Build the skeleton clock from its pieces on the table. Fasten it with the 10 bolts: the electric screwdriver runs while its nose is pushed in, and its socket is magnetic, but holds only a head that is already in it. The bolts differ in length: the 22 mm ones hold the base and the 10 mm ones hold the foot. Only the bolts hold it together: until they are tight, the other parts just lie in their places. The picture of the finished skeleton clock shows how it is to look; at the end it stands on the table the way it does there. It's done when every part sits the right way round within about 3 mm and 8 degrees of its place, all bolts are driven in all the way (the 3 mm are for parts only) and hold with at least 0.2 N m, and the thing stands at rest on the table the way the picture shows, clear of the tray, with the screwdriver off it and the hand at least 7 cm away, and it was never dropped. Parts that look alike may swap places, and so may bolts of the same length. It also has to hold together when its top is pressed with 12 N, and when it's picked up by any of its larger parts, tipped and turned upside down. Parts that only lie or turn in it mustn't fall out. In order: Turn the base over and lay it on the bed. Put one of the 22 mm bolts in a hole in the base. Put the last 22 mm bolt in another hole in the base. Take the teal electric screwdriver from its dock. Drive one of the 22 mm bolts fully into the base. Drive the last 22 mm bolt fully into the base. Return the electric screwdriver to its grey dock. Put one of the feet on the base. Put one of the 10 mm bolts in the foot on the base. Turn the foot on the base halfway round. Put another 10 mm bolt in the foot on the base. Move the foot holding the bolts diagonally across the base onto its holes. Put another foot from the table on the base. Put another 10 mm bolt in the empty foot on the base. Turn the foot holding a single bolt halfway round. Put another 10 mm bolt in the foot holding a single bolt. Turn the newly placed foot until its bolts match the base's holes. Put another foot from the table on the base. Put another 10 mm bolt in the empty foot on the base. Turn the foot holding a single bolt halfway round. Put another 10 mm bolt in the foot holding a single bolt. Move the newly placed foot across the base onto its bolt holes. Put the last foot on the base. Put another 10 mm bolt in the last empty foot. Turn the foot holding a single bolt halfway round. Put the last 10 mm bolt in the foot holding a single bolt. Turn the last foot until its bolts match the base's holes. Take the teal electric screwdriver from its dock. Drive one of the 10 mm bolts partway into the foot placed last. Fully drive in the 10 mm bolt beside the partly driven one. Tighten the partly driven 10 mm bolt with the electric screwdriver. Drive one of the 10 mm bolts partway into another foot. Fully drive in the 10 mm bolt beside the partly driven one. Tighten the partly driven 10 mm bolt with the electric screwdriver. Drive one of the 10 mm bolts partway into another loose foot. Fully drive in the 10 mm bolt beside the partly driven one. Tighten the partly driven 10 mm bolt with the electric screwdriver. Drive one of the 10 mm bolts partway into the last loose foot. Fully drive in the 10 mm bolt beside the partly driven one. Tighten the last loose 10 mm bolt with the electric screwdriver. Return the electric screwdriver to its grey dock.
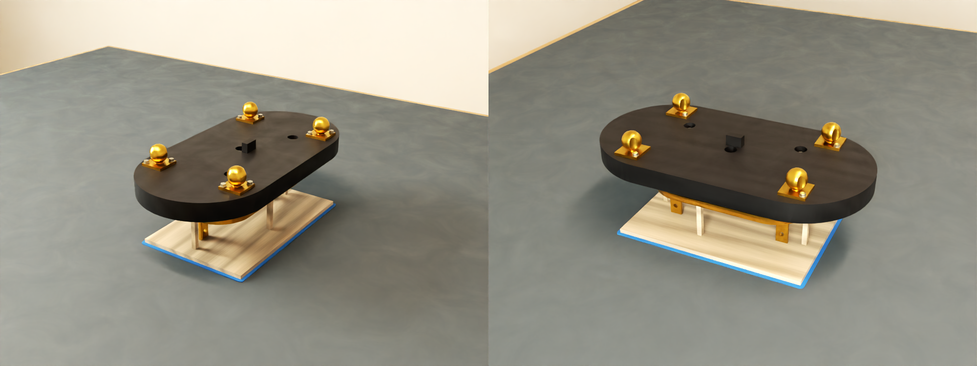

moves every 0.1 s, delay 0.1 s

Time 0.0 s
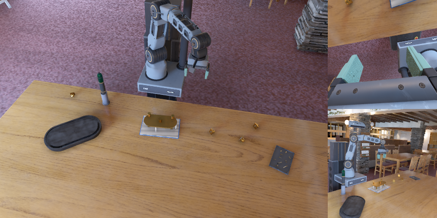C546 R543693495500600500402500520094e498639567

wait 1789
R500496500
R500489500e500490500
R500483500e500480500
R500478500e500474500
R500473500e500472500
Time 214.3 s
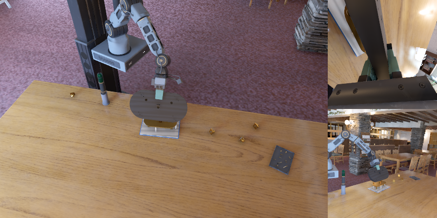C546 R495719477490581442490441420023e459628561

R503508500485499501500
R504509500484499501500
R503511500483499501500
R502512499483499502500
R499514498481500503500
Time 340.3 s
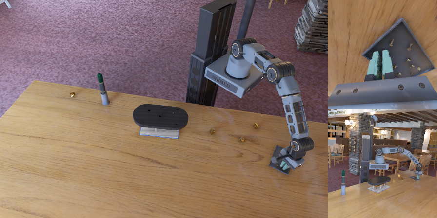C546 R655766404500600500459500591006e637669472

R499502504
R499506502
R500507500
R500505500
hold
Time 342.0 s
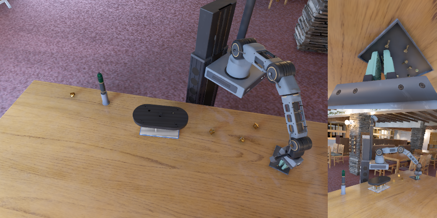C546 R655768405500600500459500591010e637668472

R500499500
R500496500
R500492500
R500489500
R500488500
R500490500
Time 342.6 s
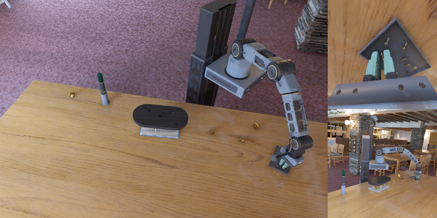C546 R655765405500600500459500591010e637666472

R500493499
hold
R500499500
hold
hold
hold
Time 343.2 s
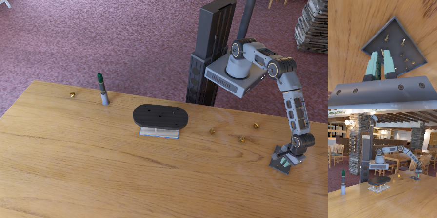C546 R655761405500600500459500591010e637664473

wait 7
R500500500500500501500
R500500502500499504500
R499499504500499508500
R498496506498500514500
R498492506496500520500
R498487503492499524500
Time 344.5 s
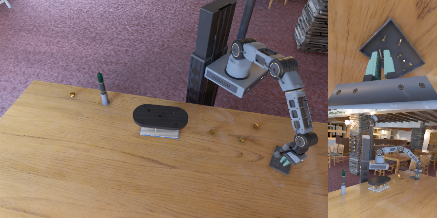C546 R654761407487599499458495591010e640663474

R499483499488499525500
R502481495486499524500
R504485493486499519500
R504497495490499512500
R502508498495499505500
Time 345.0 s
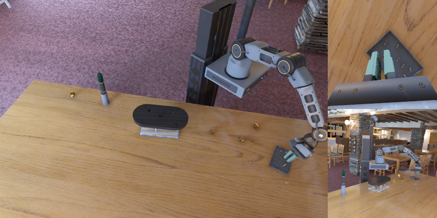C546 R655752406448583479459497591010e650662478

R501511499
R500508500
R500504500
hold
R500500500
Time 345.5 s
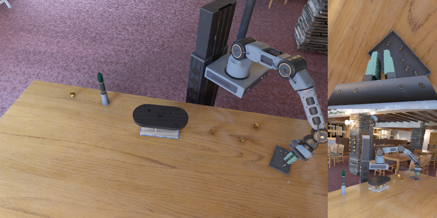C546 R655756405444579475458499591010e652666478

hold
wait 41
R500503500
R500506500
R500510500499500501500
R499514501
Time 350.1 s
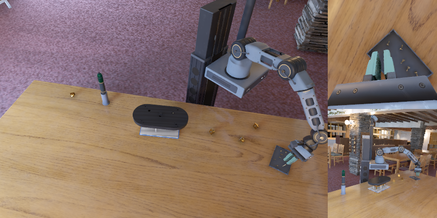C546 R655758405444579475459499591010e652667478

R499514501
R499510500
R500506500
hold
hold
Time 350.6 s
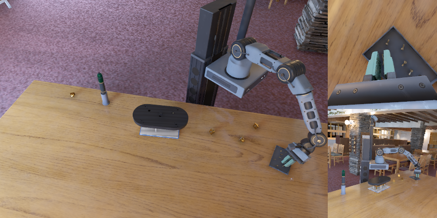C546 R655764405444579475459500591010e652672477

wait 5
R500501500
R500502500
R500503500500500499500
R499504500
R499504500
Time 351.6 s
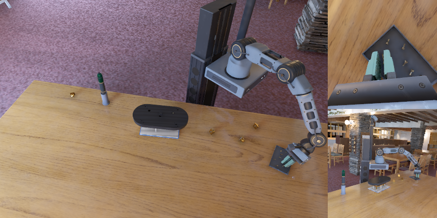C546 R655764405444579475458500591010e652672477

R500504500
R500500500
hold
hold
hold
hold
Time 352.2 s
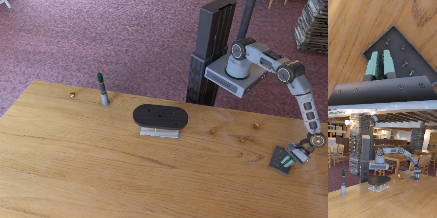C546 R655765405444579475458500591010e652672477

hold
hold
hold
hold
hold
hold
hold
hold
hold
hold
R500500500500500500497
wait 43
R500499500
R500495499
R500488498499501500500
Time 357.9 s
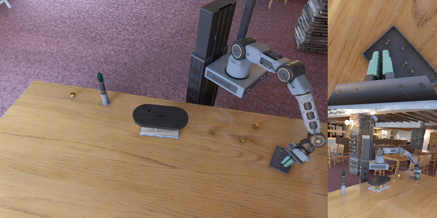C546 R655764405444579475458500591006e652672477

R500477497498501500500
R500468496497501500500
R499460497497502500500
R498456498497502501500
R498458499497502501500
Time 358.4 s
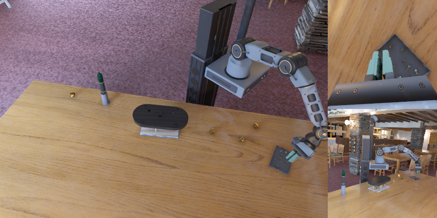C546 R655748404444578472461504592006e651662479

R498466500498502500500
R499476500499502500500
R499486500499501500500
R500494500
hold
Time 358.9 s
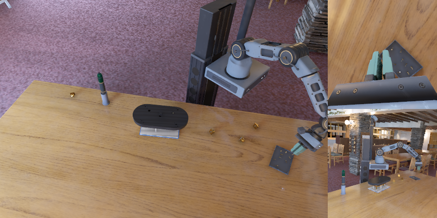C546 R654734403443577471463507593006e649652482

R500500500
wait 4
B500500502
R504500502500499500500 B500500512
R515500505500497500500 B500500528
R528499510500495500500 B500500545
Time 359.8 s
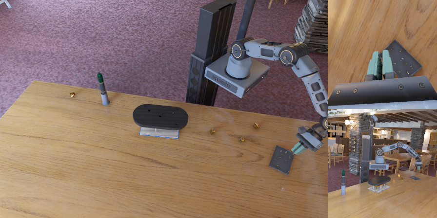C546 R656734404443577470462507592006e650651483

R533500514500494500500 B500500557
R528500514500494500500 B500500564
R520500512500496500500 B500500566
R511499508500498500500 B500500563
R501500501 B500500555
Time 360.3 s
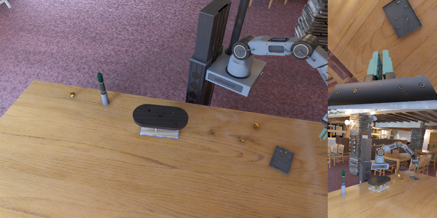C546 R701734427455577454435507576006e670651500

R492500493500502500500 B500500542
R483500484500504500500 B500500527
R477500478500505500500 B500500512
R474500477500506500500 B496500501
R477500481500505500500 B490500498
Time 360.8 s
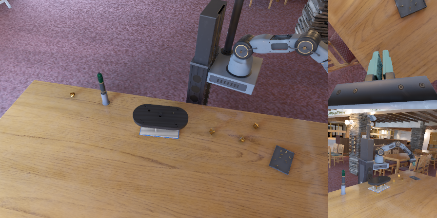C546 R713733437459576450428507569006e676651506

R485500489500503500500 B484500499
R494499496500502500500 B477500500
R498500499 B470500500
B464500500
B459500500
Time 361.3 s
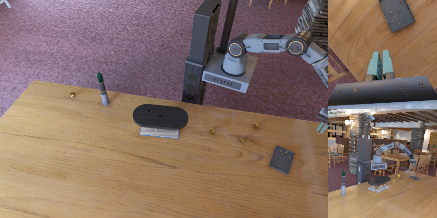C546 R696734435456577453433507574006e664652507

B453500500
B448500500
B443500500
B440500500
B436500500
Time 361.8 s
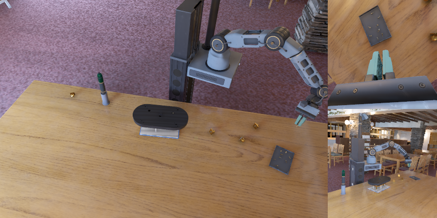C546 R672734447456577453433507574006e639652519

B434500500
B432500500
B430500500
B428500500
B429500500
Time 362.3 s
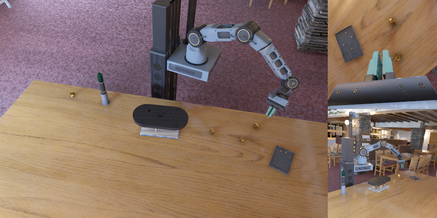C546 R638734463456577453433507574006e606652535

B429500500
B430500500
B433500500
B435500500
B438500500
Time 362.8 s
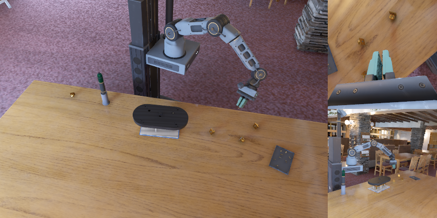C546 R603734479456577453433507574006e571652551

B442500500
B446500500
B452500500
B456500500
B462500500
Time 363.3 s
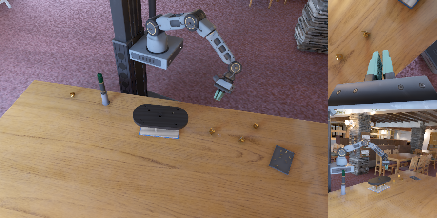C546 R575734493456577453433507574006e543652565

B468500500
B475500500
B481500500
B488500501
B494500500
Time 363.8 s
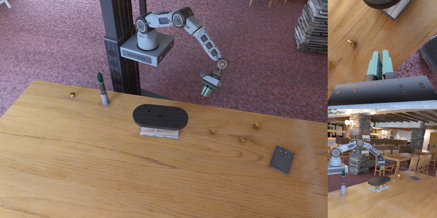C546 R560733500456577453433507574006e528652572

R499500498 B499500493
R491500492500502500500 B501500477
R480500484500505500500 B501500459
R470500479500506500500 B500500445
R471500482500506500500 B500500439
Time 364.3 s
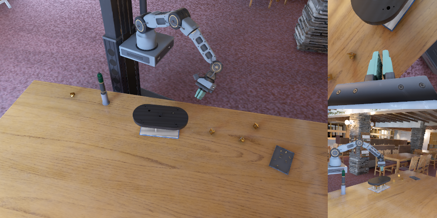C546 R546733491452576457440507580006e521652567

R479500490500504500500 B500500441
R492500497 B500500448
R507499503499499500500 B500500461
R521499508499496500500 B500500479
R532500511500494500500
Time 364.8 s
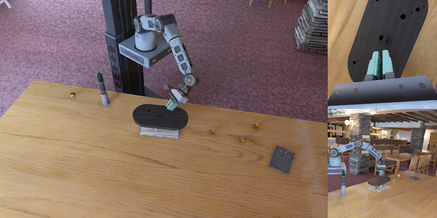C546 R508734474443576471463507593006e504652553

R534500512500494500500
R524500510500495500500
R513500506
hold
hold
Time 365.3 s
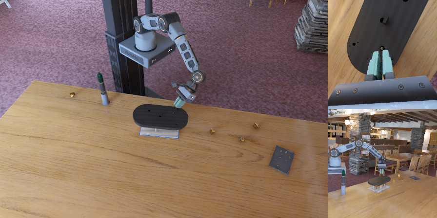C546 R520733478445576466455507589006e509651557

hold
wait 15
R499500500
R494499500503499499500
R488498500507499498500
R477497499512497496500
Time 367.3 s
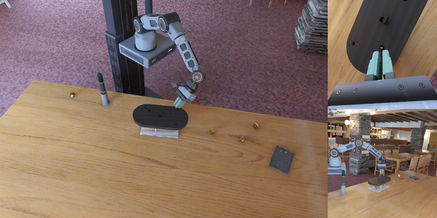C546 R519733478446577467455506589006e508651556

R466495498517495493500
R458493499519493489500
R457493499519491486500
R458494499517488484500
R460496499513487483500
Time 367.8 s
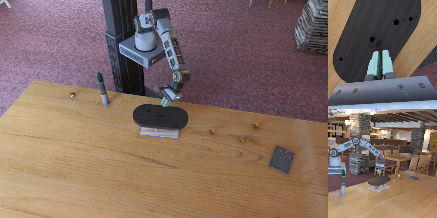C546 R501731478463592488444488582006e494644554

R461496499508487482500
R464497498504487482500
R476504498502491488500
R488511498501495494500
R495513499500498498500
